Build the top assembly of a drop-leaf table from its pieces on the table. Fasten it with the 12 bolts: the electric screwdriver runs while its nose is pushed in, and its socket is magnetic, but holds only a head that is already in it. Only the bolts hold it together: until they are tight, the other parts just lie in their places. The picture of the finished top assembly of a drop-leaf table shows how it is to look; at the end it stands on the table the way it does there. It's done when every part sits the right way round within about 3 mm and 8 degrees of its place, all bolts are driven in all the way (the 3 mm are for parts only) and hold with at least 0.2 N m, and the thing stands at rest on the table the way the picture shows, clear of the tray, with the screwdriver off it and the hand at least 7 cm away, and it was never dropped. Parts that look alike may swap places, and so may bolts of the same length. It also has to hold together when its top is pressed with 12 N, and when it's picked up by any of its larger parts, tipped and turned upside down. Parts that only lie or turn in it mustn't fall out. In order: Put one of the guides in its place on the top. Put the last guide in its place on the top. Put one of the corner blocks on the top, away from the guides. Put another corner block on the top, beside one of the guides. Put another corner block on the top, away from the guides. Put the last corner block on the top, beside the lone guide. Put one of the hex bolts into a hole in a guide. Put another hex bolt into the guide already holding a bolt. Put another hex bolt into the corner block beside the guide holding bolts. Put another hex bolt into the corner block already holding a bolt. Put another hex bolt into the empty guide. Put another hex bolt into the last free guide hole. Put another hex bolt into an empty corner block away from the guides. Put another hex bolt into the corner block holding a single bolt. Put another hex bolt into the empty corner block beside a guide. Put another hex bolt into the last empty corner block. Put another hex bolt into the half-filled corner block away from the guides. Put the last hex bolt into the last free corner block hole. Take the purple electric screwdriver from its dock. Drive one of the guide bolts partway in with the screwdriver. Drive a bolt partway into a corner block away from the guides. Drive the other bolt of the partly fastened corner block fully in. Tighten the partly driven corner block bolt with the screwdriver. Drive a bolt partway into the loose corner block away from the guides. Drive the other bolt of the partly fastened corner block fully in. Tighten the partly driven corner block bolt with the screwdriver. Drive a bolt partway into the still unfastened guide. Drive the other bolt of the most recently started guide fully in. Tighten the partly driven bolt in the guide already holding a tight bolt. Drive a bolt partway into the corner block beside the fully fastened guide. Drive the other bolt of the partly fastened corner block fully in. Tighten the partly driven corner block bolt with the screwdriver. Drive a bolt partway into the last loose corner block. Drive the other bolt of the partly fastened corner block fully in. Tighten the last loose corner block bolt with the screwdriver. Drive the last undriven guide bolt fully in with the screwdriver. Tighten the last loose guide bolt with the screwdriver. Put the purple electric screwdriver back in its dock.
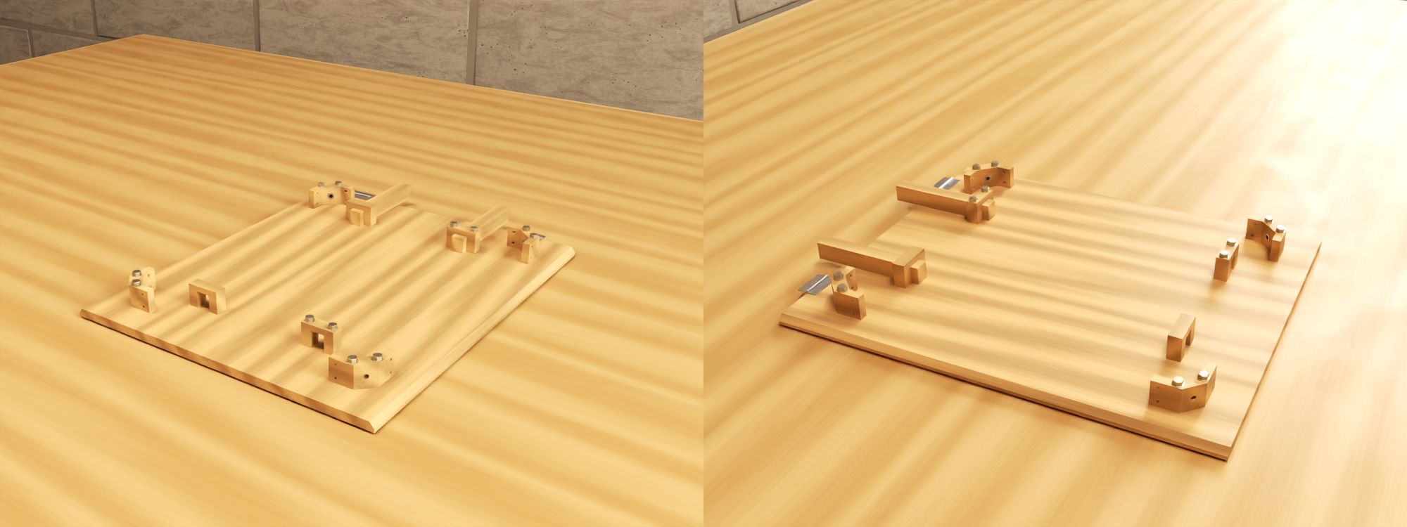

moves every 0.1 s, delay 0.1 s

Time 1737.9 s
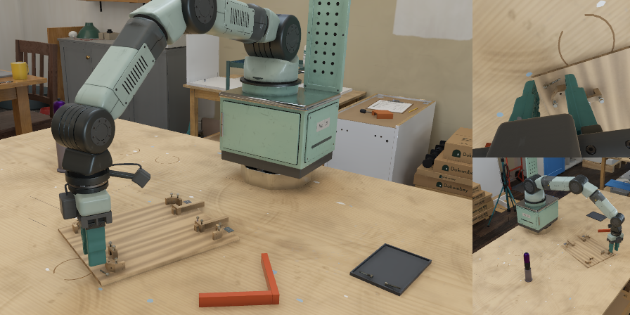C519 R441611433498600501451499587033e476508491

R501499498495482505500e497488506
R502500498496485504500
R501500498497488503500
R500501499498493501500
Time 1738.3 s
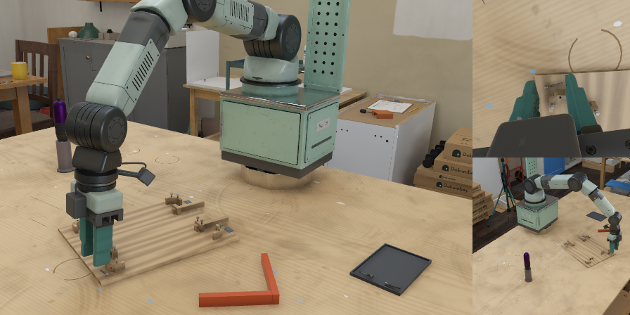C519 R441611432493600494431499572033e475503493

hold
hold
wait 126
R501501501
R502504502
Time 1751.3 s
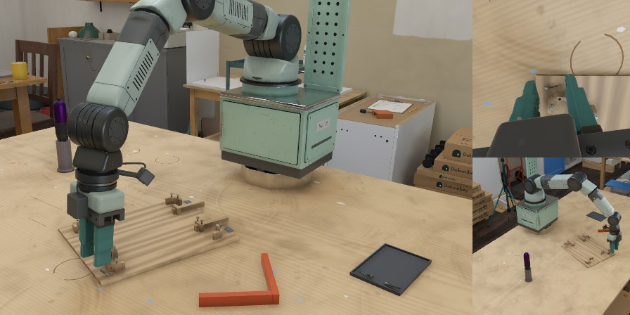C519 R441611432493599492428500570033e475502493

R503509503501501500500
R503515503
R502519501500501500500
R500515500
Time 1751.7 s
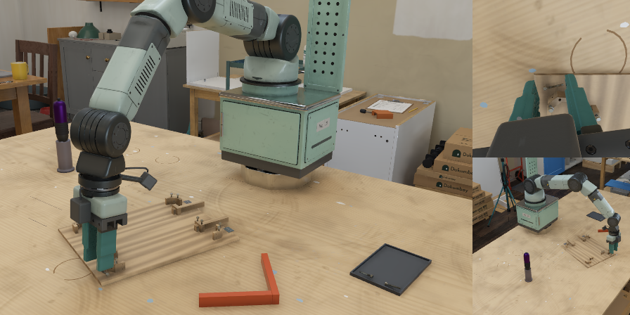C519 R442614432493599493429500570033e475504493

R499508500
R499504500
R499502500
R500501500
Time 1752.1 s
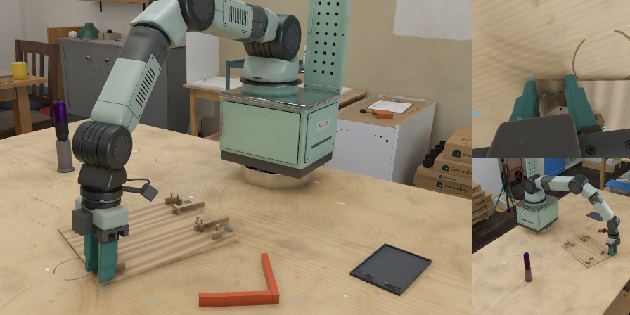C519 R442619433493599493429500571033e475507492

hold
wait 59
R500500500500500500494
hold
hold
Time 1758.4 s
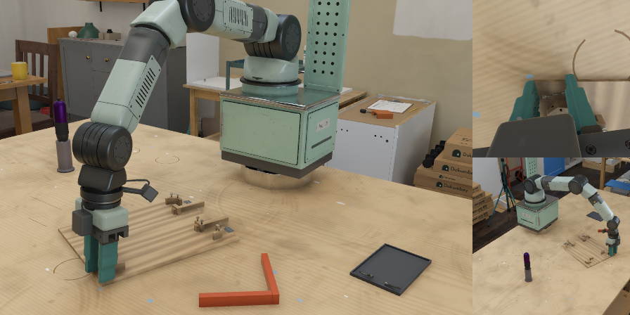C519 R442619433493599493429500571028e475507492

R500500500500500500494
hold
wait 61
R500498500
R500492500
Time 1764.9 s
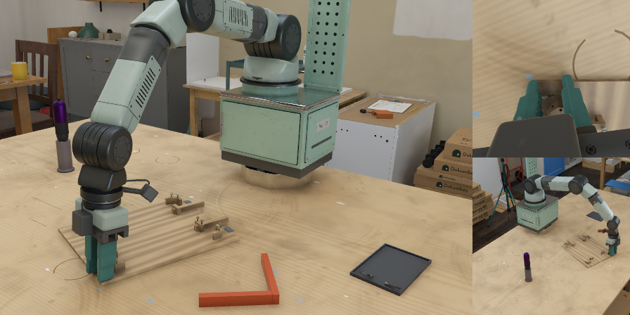C519 R442619433493599493429500571026e475507492

R502485500
R512475500500496500500
R523471501500492500500
R532475500500487500500
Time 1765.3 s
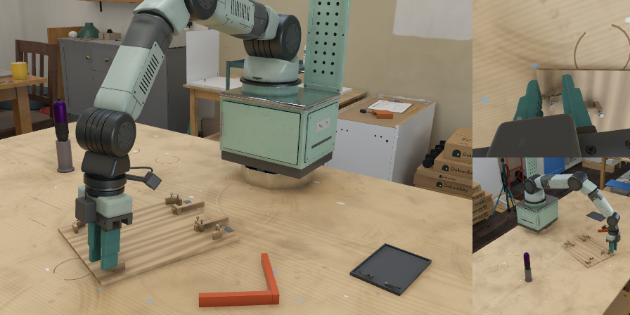C519 R446612432493599492427500568026e476502493

R537483500500484500500
R541489501501481500500
R544490501500479500500
R548492502500477499500
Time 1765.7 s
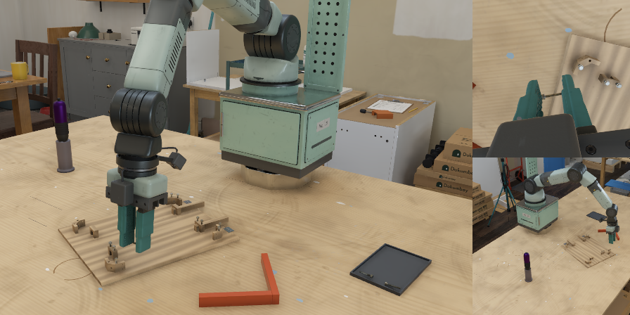C519 R461605433494599491412499548026e482491494

R550494502500476500500
R555496502501474500500
R555497502501474500500
R555497503500474499500
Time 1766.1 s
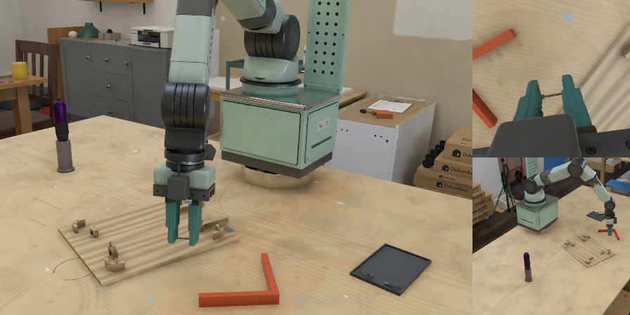C519 R482603433498599490401499515026e489484494

R555497503500474500500
R555499504500474500500
R556500504500474500500
R554501504500474499500
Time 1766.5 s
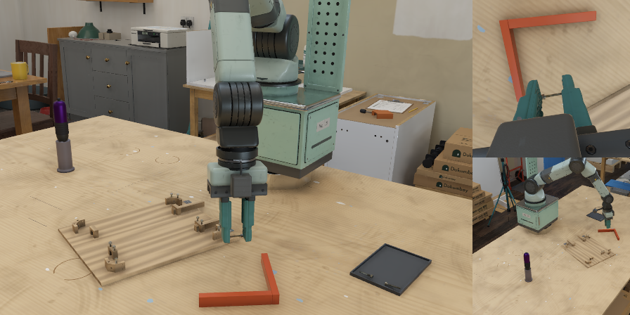C519 R505602435502599490402499478026e497480492

R555501504500474499500
R556501505500473500500
R556501505500474500500
R555503505500474500500
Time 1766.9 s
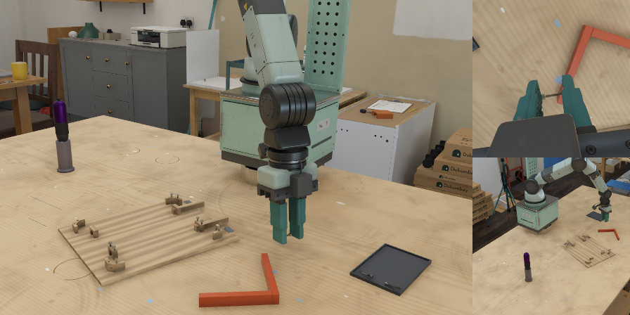C519 R527602436506599491417499444026e505480490

R556504505500474500500
R552506505500475500500
R549507506500477500500e517513491
R544508505500479500500
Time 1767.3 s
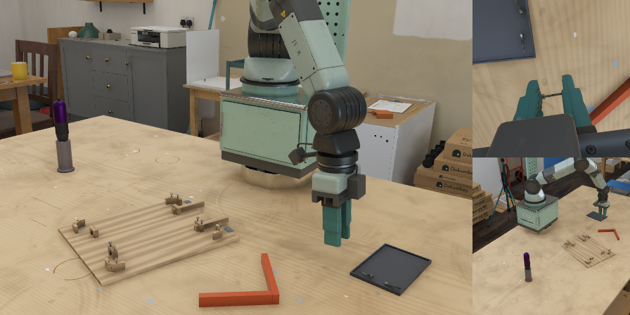C519 R550604438508599494443500418026e514483486

R540510504500480500500
R538516504500482499500
R536521504500485499500
R526526503500490500500
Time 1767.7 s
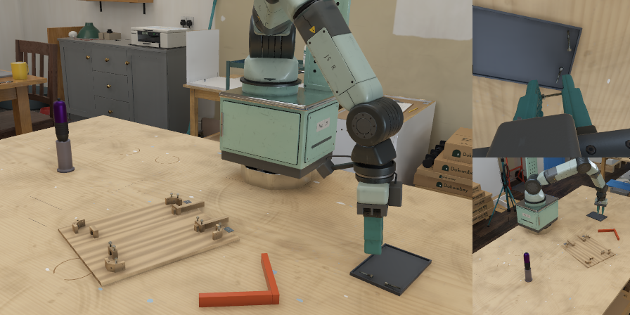C519 R566609440510599497467500405026e521490482

R513525501
R504520500
R500511500
R500504500
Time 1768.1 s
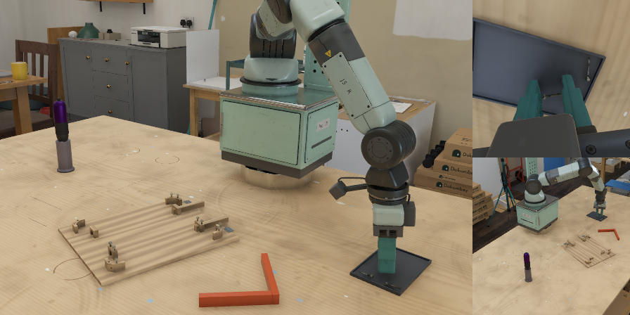C519 R572619440510599497473500404026e527498479

R500501500
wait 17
R500501500
hold
R500501500500499500500
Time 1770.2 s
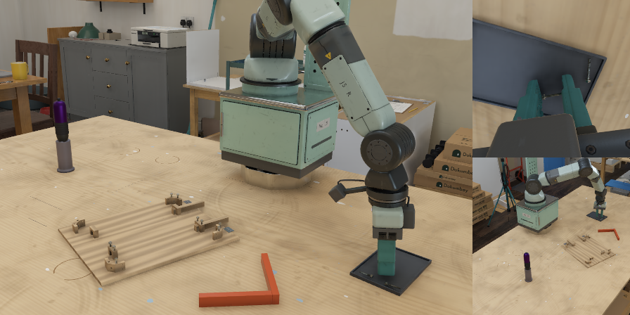C519 R572619440510599497473500404026e527499478

R500501500
hold
R500501500
R500501500
R500502500
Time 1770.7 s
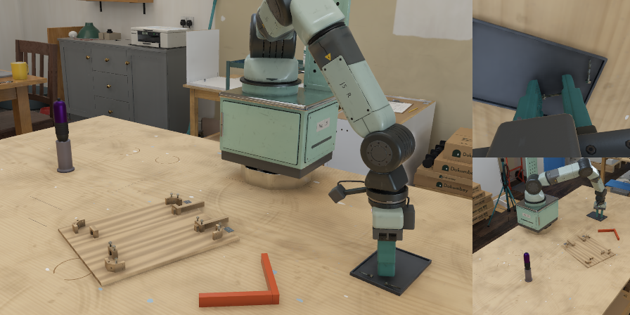C519 R572620440510599497474500403026e527499478

hold
hold
R500501500
hold
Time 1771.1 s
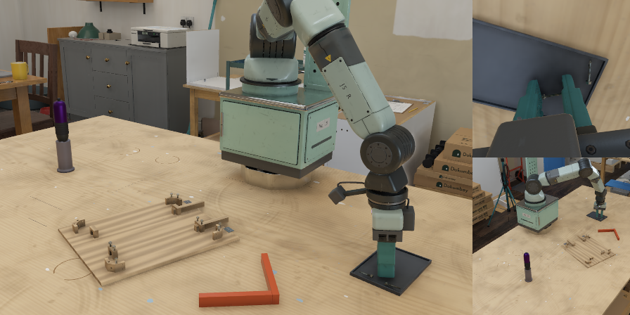C519 R572620440510599497474500403026e527500478

R500501500
R500501500
hold
R500501500
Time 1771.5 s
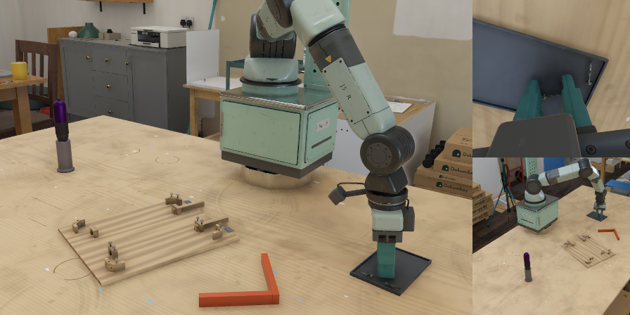C519 R572621440510599497474500403026e527500478

R500501500
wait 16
Re517493503
hold
hold
R499501500500501500515
